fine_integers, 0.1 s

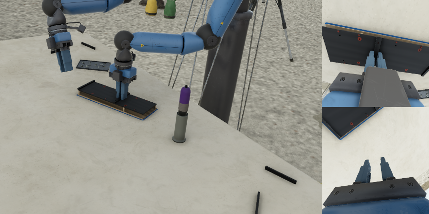R 663 -53 155, 0 46 -89, 0 89 46, 30. L 471 29 38, -1 0 -100, 39 -92 0, 10. Base. Camera 1216 1148 735, -57 -67 -48, -79 60 9
66256,-5274,15546,-39,30497,7340,2969,47145,2944,3809,-30784,-6210,111,1044,0,0,0

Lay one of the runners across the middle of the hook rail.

66332,-5271,15495,-36,30506,7341,2969,47158,3050,3480,-30800,-6227,78,2544,2,-11,-2
